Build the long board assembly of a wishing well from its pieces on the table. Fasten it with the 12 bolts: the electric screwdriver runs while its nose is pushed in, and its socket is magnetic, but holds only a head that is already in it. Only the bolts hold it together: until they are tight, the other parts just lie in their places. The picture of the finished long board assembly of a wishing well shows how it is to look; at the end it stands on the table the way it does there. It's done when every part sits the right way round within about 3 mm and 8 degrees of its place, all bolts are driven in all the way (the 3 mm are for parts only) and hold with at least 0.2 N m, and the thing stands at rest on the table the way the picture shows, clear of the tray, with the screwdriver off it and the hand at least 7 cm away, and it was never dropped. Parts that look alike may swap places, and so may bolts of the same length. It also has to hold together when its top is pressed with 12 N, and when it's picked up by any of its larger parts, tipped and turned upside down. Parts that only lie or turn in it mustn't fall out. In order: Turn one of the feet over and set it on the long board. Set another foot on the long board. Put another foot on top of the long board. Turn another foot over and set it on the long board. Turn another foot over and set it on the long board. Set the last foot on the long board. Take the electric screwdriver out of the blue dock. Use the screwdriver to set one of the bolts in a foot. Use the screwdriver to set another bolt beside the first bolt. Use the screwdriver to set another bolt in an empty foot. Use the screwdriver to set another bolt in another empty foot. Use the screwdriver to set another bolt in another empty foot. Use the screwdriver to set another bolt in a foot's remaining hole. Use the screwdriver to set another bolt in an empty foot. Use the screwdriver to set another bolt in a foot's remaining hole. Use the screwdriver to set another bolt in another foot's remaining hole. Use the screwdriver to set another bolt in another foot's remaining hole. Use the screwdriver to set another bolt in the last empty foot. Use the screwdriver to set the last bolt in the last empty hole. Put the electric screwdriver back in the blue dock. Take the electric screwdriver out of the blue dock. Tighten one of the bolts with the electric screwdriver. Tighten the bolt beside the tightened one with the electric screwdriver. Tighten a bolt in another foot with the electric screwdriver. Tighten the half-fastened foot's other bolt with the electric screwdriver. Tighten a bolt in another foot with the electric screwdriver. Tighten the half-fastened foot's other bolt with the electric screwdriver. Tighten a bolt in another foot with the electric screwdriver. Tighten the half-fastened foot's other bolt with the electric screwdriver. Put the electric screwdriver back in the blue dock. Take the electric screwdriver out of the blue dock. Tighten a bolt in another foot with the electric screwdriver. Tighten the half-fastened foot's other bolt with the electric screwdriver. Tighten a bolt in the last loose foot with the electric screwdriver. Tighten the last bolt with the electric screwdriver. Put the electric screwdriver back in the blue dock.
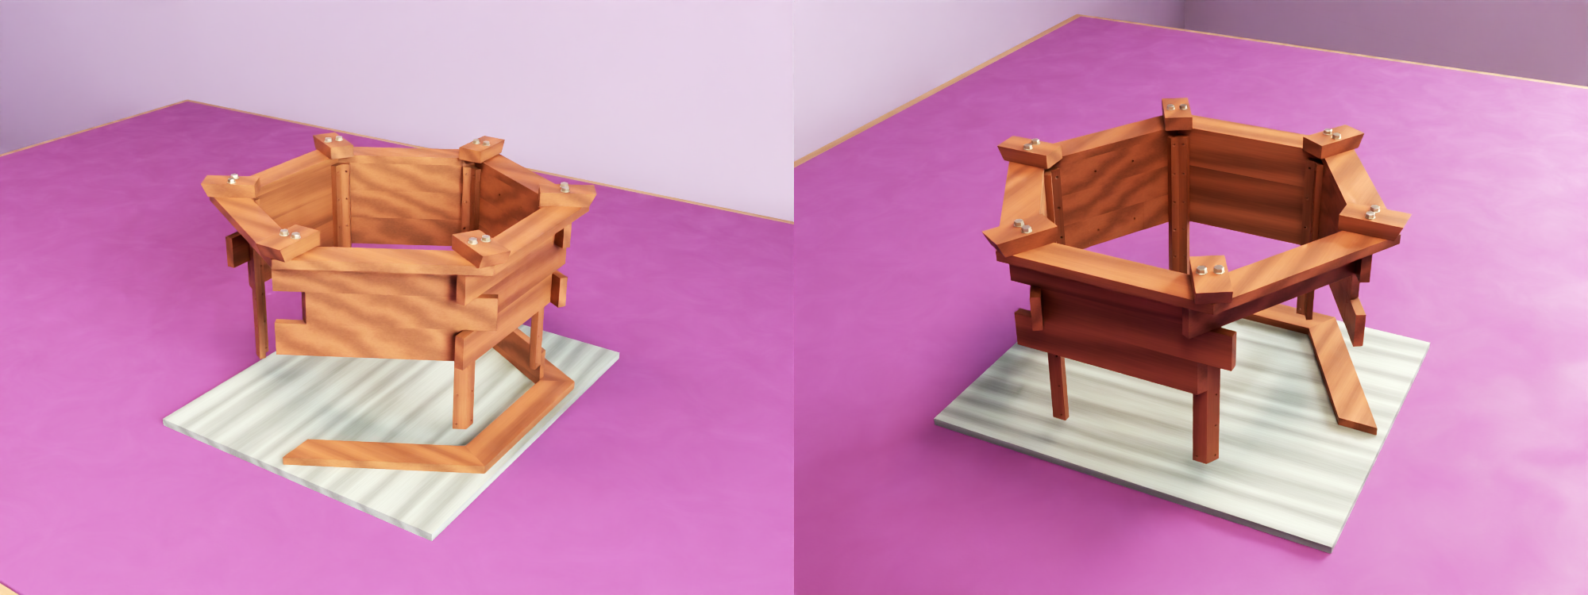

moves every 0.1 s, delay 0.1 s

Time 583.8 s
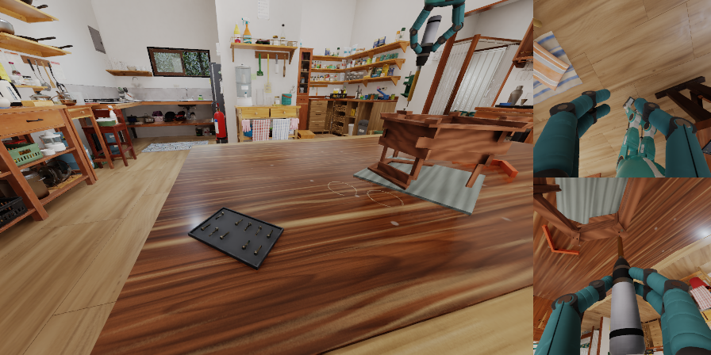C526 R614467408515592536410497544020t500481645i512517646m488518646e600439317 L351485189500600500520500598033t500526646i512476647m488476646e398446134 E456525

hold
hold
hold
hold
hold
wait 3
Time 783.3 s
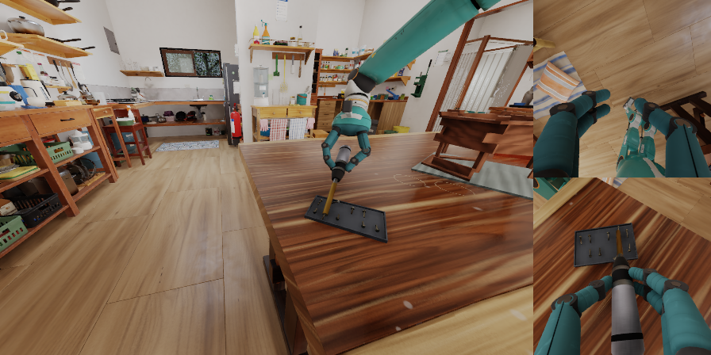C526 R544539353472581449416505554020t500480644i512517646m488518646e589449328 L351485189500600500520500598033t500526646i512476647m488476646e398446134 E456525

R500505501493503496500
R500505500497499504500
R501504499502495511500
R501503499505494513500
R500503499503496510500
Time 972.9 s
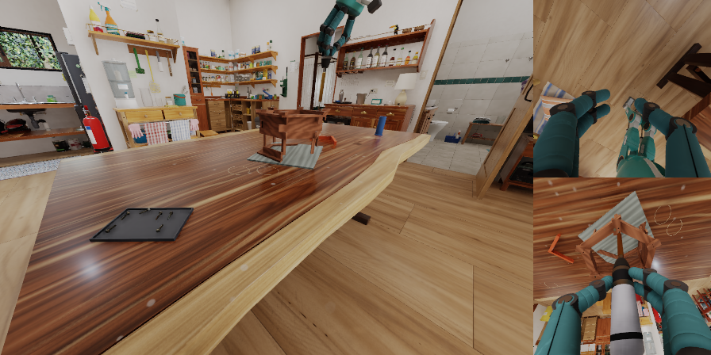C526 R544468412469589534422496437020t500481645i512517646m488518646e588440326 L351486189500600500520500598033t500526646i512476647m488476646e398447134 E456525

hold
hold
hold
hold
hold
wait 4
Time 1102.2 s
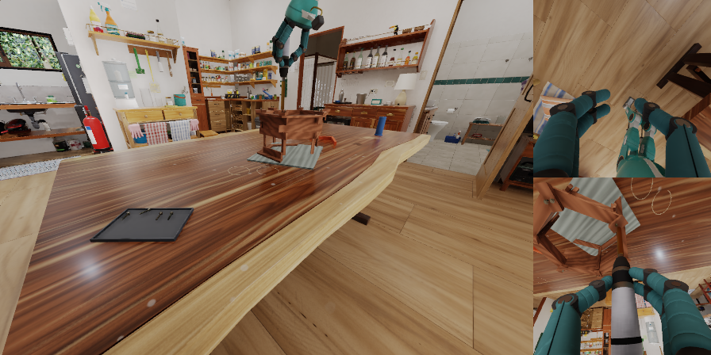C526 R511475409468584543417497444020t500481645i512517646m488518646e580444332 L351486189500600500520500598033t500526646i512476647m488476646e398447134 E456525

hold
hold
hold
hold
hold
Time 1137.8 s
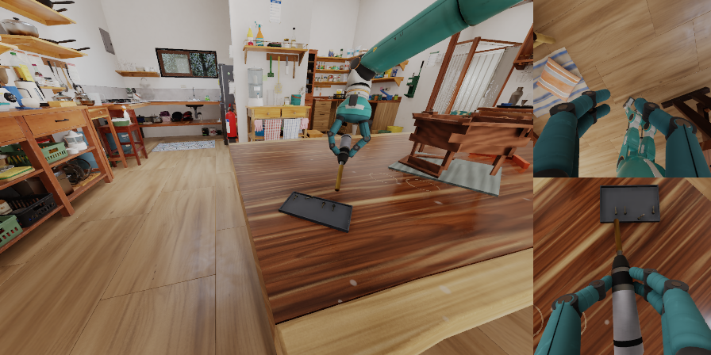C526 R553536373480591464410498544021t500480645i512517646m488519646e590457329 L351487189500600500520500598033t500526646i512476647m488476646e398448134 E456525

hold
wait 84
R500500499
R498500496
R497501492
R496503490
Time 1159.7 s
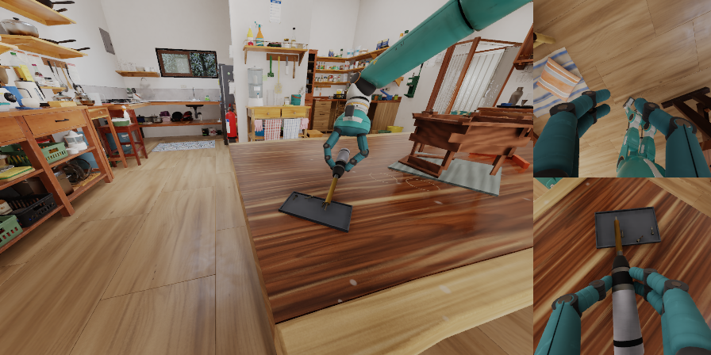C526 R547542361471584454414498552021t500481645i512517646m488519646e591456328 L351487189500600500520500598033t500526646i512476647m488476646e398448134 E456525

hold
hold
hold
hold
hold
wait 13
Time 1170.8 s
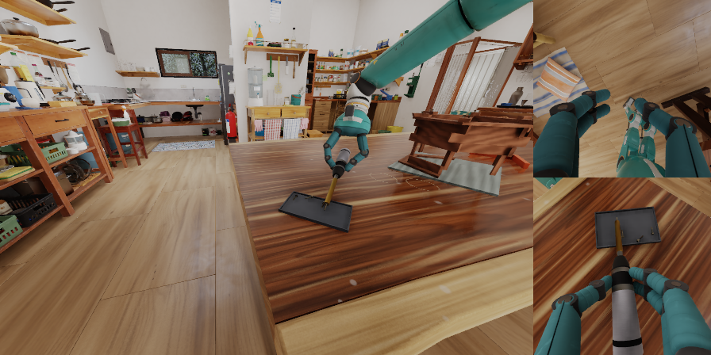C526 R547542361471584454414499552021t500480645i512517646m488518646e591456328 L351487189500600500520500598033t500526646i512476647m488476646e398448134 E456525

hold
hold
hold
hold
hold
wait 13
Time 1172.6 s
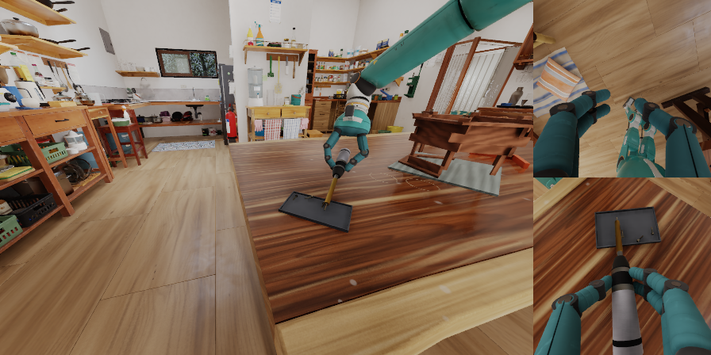C526 R547542361471584454414499552021t500480645i512517646m488518646e591456328 L351487189500600500520500598033t500526646i512476647m488476646e398448134 E456525

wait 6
R500497500
R500488501
R501476501
R501464500
R501457499
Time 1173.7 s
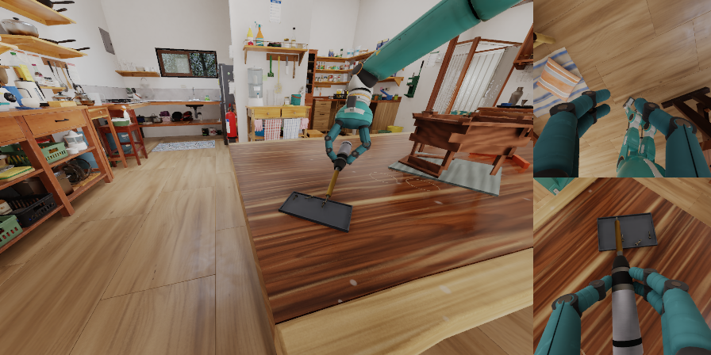C526 R548535361471584455414498552021t500480645i512517646m488518646e592454327 L351487189500600500520500598033t500526646i512476647m488476646e398448134 E456525

R501453500
R501451502
R501452501
R500455500
R500461499
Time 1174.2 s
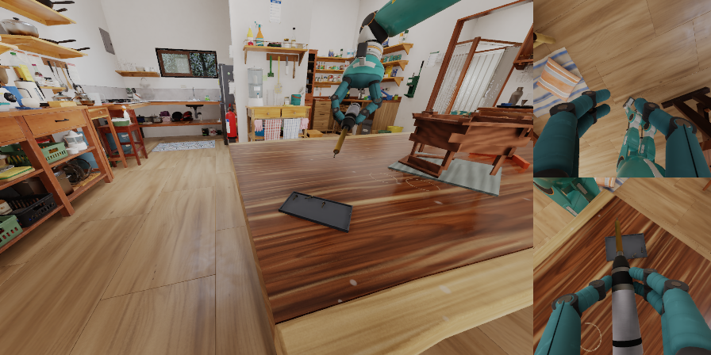C526 R548510361471584455414498552021t500480645i512517646m488518646e596445322 L351487189500600500520500598033t500526646i512476647m488476646e398448134 E456525

R500466499
R500472500
R499478500
R499488500
hold
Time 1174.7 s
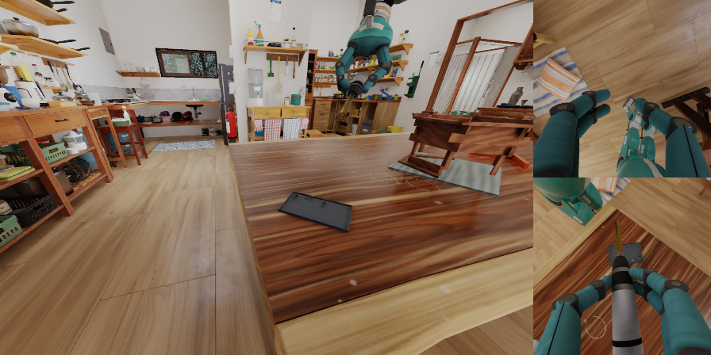C526 R548494361471584455414498552021t500480645i512517646m488518646e597441320 L351487189500600500520500598033t500526646i512476647m488476646e398448134 E456525

hold
hold
hold
hold
B500498497
B501493491
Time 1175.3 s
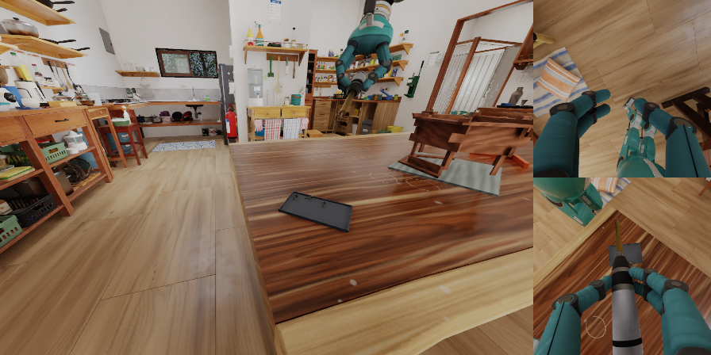C526 R548494361471584454414498552021t500480645i512517646m488518646e596441320 L351487189500600500520500598033t500526646i512476647m488476646e398448134 E456525

B502488484
B503483477
B503478471
B503474466
B504470461
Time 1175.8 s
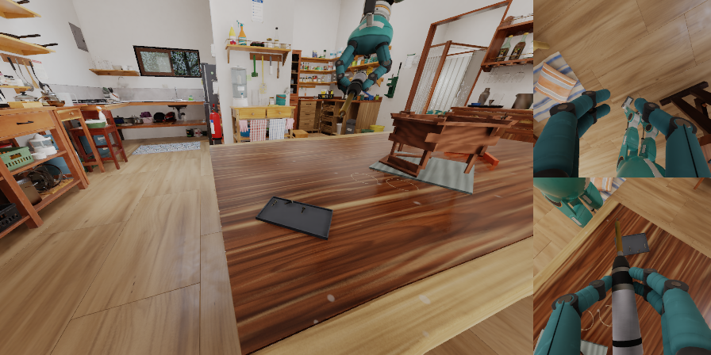C526 R548494361471584454414499552021t500480645i512517646m488518646e594441320 L351487189501600500520500598033t500526646i512476647m488476646e399448131 E456525

B504468457
B504465453
B505464451
B505464451
B504464452
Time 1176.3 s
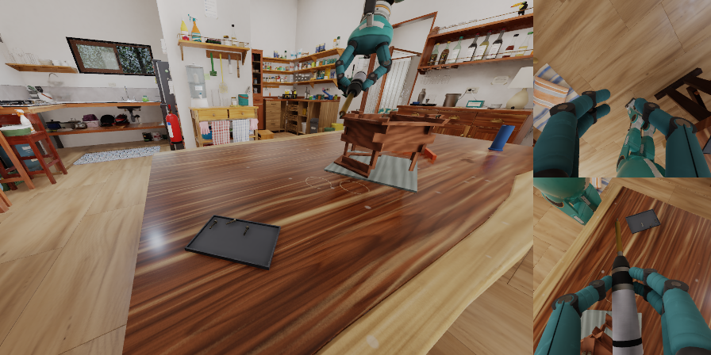C526 R548494361471584454414498552021t500480645i512517646m488518646e593441320 L351487189500600500520500598033t500526646i512476647m488476646e398448130 E456525

B504464453
B504465454
B504468457
B504472462
B503476467
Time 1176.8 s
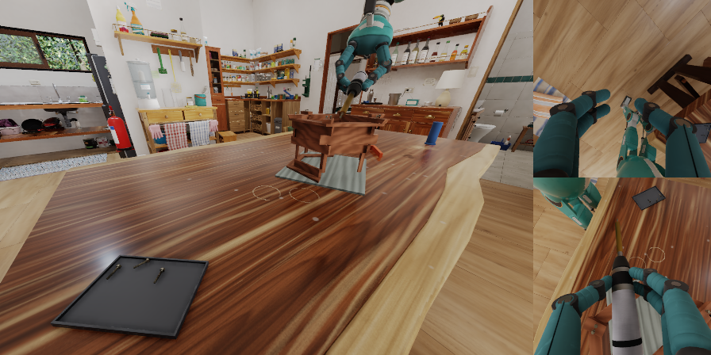C526 R548494361471584454414498552021t500480645i512517646m488518646e594441320 L351487189500600500520500598033t500526646i512476647m488476646e398448130 E456525

B503480472
B502484479
B502489485
B501494492
hold
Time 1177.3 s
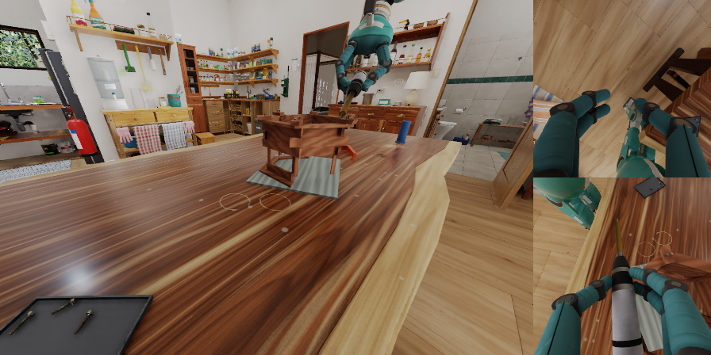C526 R548494361471584454414498552021t500480645i512517646m488518646e596441320 L351487189500600500520500598033t500526646i512476647m488476646e398448133 E456525

hold
hold
hold
hold
hold
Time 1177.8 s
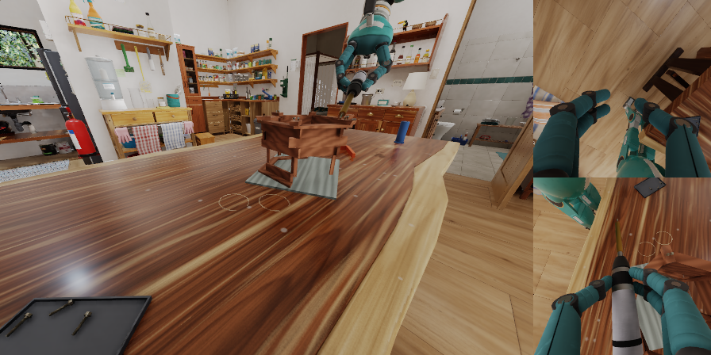C526 R548494361471584454414499552021t500480645i512517646m488518646e597441320 L351487189500600500520500598033t500526646i512476647m488476646e398448134 E456525

hold
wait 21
R500498500
R500488503501500499500
R499477507503499498500
R497471519508496496500
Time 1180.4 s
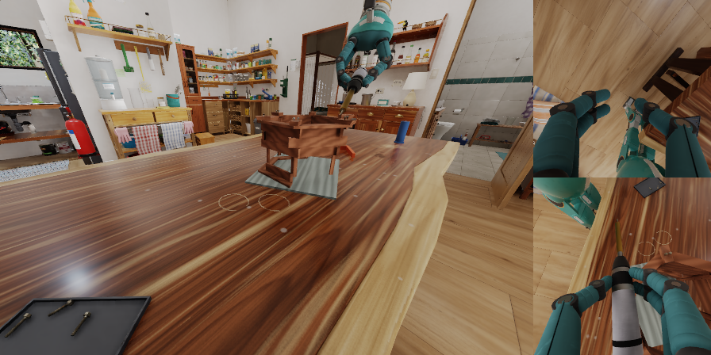C526 R548491362472585455414499551021t500480645i512517646m488518646e596441320 L351487189500600500520500598033t500526646i512476647m488476646e398448134 E456525

R494471531514494494500
R493476536516494493500
R493480537516494492500
R493481537518494492500e472501516
R492480540521493492500
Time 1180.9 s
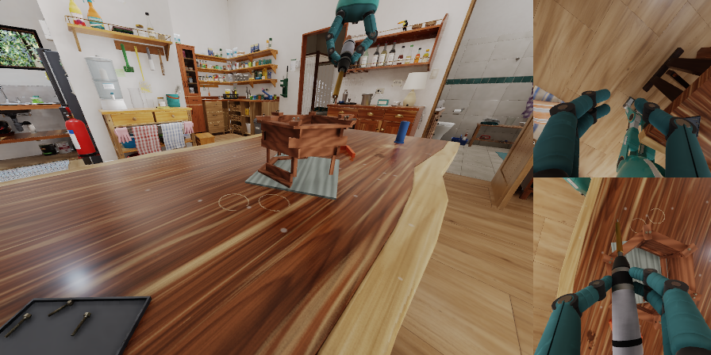C526 R545478379486596476409497542021t500480645i512517646m488518646e586446329 L351487189500600500520500598033t500526646i512476647m488476646e398448134 E456525

R492476545525491491500
R492476544527490492500
R494482543527490492500
R496485542528491493500
R497488538527491494500
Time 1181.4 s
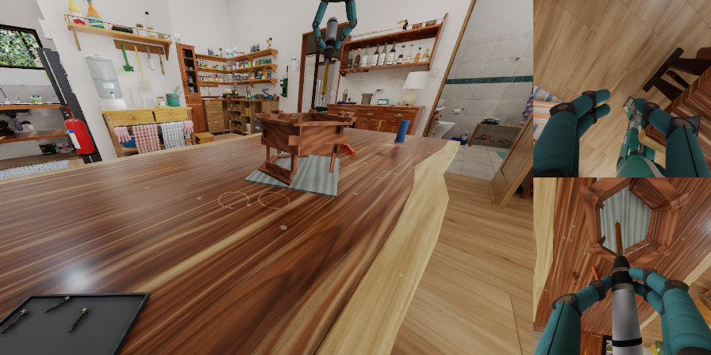C526 R541466404500598521403495524021t500480645i512517646m488518646e575443334 L351485189500600500520500598033t500526646i512476647m488476646e398447134 E456525

R500493534525491495500
R502498529522492496500
R502505521518494498500
R501510514514495499500
R501513508508497499500
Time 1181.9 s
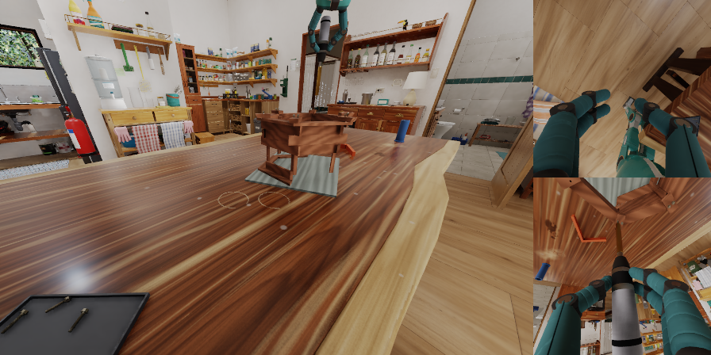C526 R541465420500582557401494509021t500480645i512517646m488518646e582443331 L351486189500600500520500598033t500526646i512476647m488476646e398447134 E456525

R501512504
R500508501
R500502500
hold
hold
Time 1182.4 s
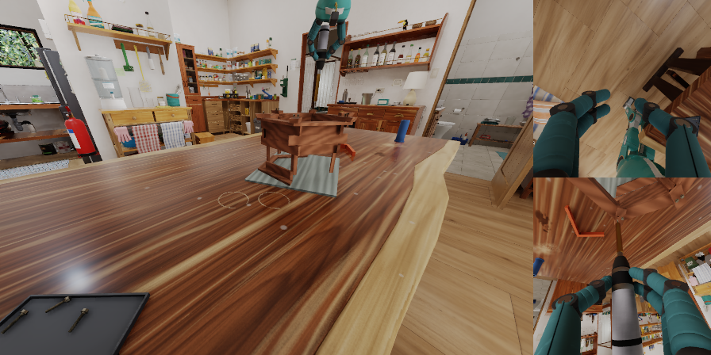C526 R542469422500580561400494508020t500480645i512517646m488518646e585444329 L351486189500600500520500598033t500526646i512476647m488476646e398447134 E456525

hold
hold
hold
hold
hold
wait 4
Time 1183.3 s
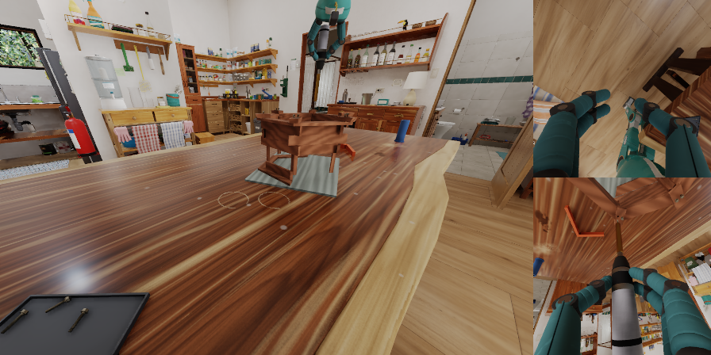C526 R542469422500580561400494507020t500480645i512517646m488518646e585444329 L351486189500600500520500598033t500526646i512476647m488476646e398447134 E456525

hold
hold
hold
hold
hold
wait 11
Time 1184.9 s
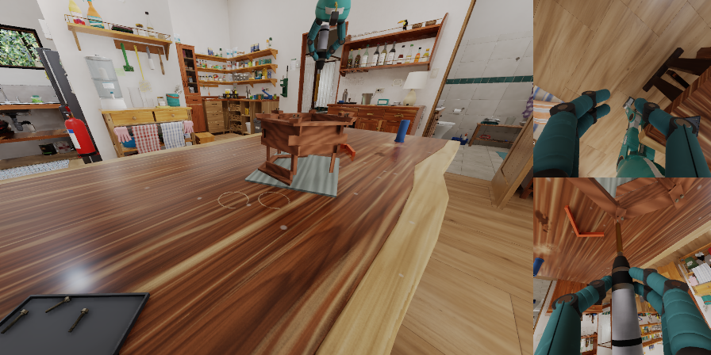C526 R542469422500580561400494507020t500480645i512517646m488518646e585444329 L351486189500600500520500598033t500526646i512476647m488476646e398447134 E456525

hold
hold
hold
hold
hold
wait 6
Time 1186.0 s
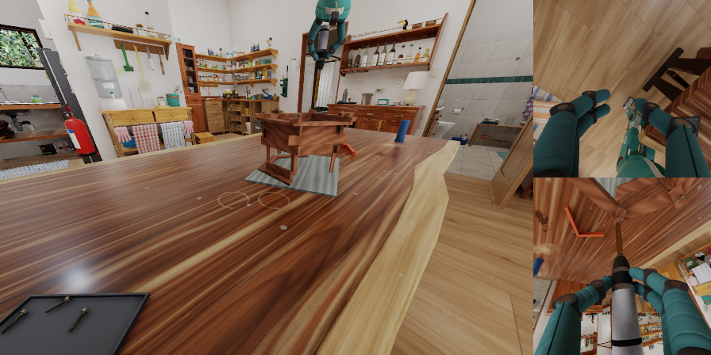C526 R542469422500580561400494507020t500480645i512517646m488518646e585444329 L351486189500600500520500598033t500526646i512476647m488476646e398447134 E456525

hold
hold
Ri500483494
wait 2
Ri500482493
hold
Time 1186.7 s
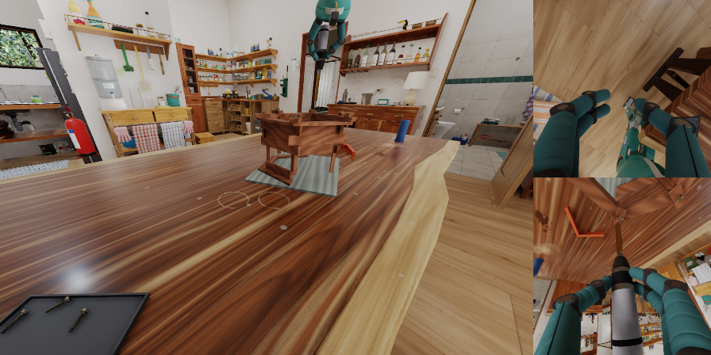C526 R542469422500580561400494507020t500480645i512517647m488518646e585444329 L351486189500600500520500598033t500526646i512476647m488476646e398447134 E456525

hold
hold
hold
hold
hold
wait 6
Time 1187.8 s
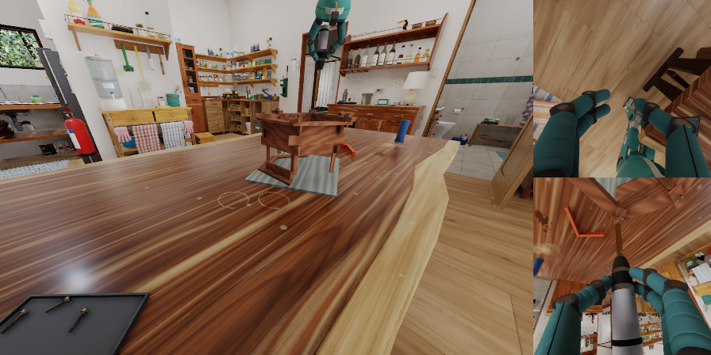C526 R542469422500580561400494507020t500480645i512517646m488518646e585444329 L351486189500600500520500598033t500526646i512476647m488476646e398447134 E456525

hold
hold
hold
hold
hold
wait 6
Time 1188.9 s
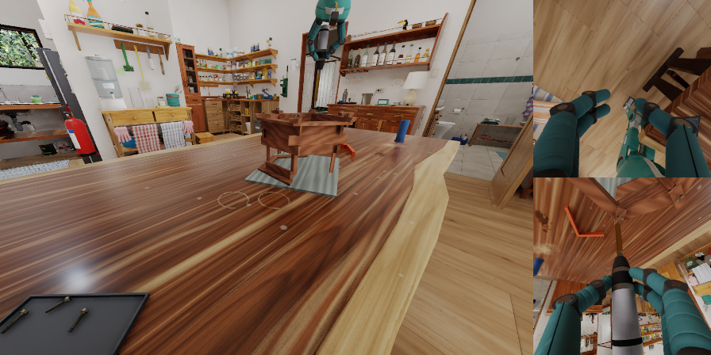C526 R542469422500580561400494507020t500480645i512517646m488518646e585444329 L351486189500600500520500598033t500526646i512476647m488476646e398447134 E456525

hold
hold
R499500498
R499501497
R499502498
R499502499
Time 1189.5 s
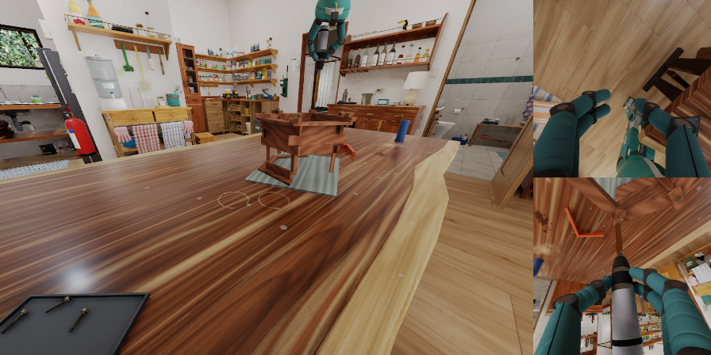C526 R541469421500580561400494507020t500480645i512517646m488518646e585444329 L351486189500600500520500598033t500526646i512476647m488476646e398447134 E456525

hold
R500500500
hold
hold
hold
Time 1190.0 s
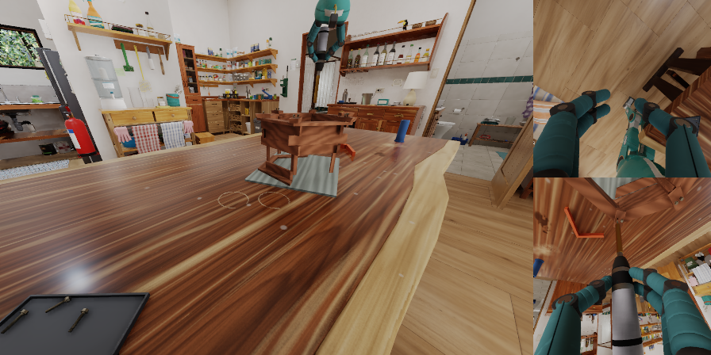C526 R541470421500580561400494507020t500480645i512517646m488518646e585444329 L351486189500600500520500598033t500526646i512476647m488476646e398447134 E456525

hold
hold
hold
hold
hold
hold
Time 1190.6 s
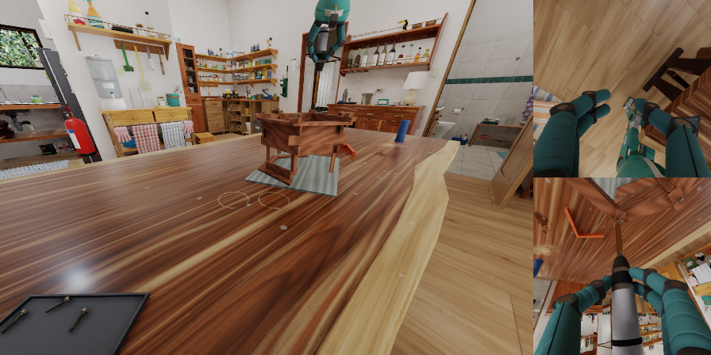C526 R541470421500580561400494507020t500480645i512517646m488518646e585444329 L351486189500600500520500598033t500526646i512476647m488476646e398447134 E456525

hold
hold
hold
hold
hold
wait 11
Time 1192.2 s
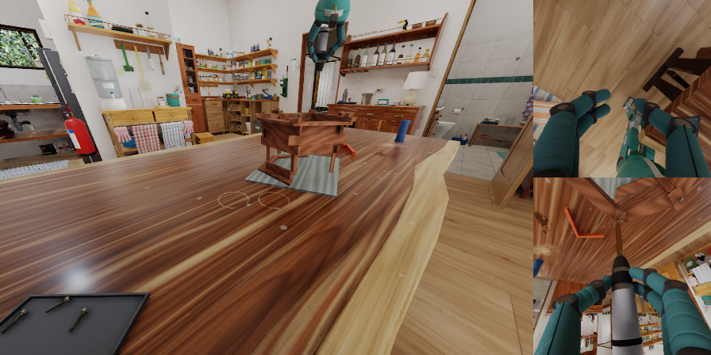C526 R541470421500580561400494507020t500480645i512517646m488518646e585444329 L351486189500600500520500598033t500526646i512476647m488476646e398447134 E456525

hold
hold
hold
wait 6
R499500499
R499501498
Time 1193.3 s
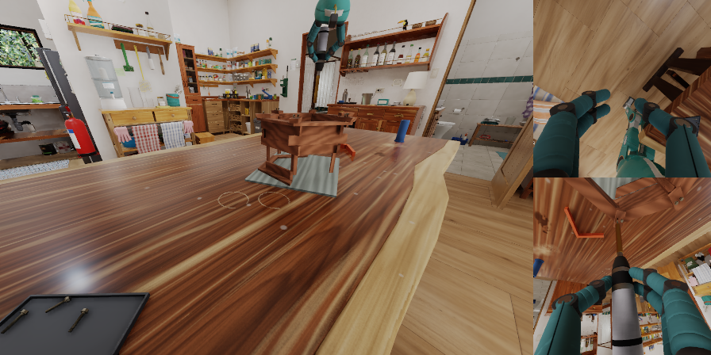C526 R541470421500580561400494507020t500480645i512517646m488518646e585444329 L351486189500600500520500598033t500526646i512476647m488476646e398447134 E456525

R499503498
R500503499
R500503499
R500503499
R500503500
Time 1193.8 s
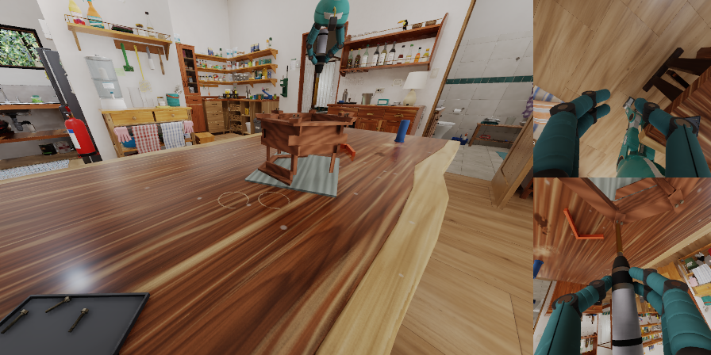C526 R541472420500580561400494507020t500480645i512517647m488518646e586444329 L351486189500600500520500598033t500526646i512476647m488476646e398447134 E456525

R500504500
R500504500
R500504499
R500503499
R500504500
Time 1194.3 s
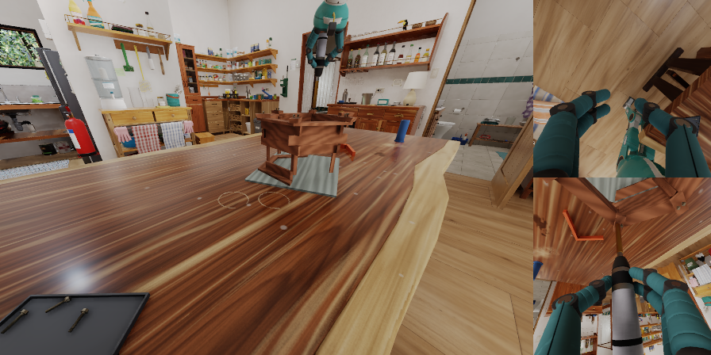C526 R541475420500580561400494507020t500480645i512517647m488518646e587444328 L351486189500600500520500598033t500526646i512476647m488476646e398447134 E456525

R500504500
R500505500
R500505501
hold
hold
R500504500
